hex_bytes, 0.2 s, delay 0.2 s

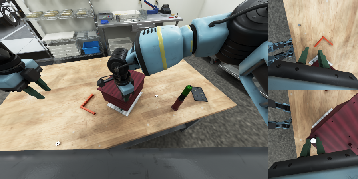R -47 379 266, 0 100 0, -51 0 86, 19. L -374 290 227, 0 100 1, -1 -1 100, 32. Base. Camera 1353, 0 77 64, 100 0 0

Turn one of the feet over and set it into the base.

7F67F9801800800800B07800800800800800800B4A800800800
